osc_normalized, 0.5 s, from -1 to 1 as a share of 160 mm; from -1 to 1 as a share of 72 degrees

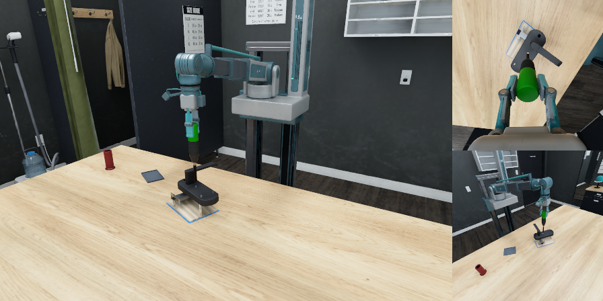R 771 89 1060, 0 0 -100, -96 -26 0, 37. Base. Camera 1584 741 1378, -79 -50 -35, -53 85 -2

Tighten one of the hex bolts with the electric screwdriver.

[0.001, -0.004, -0.111, 0.000, 0.000, 0.000, 0.57, 0.000, 0.000, 0.000]
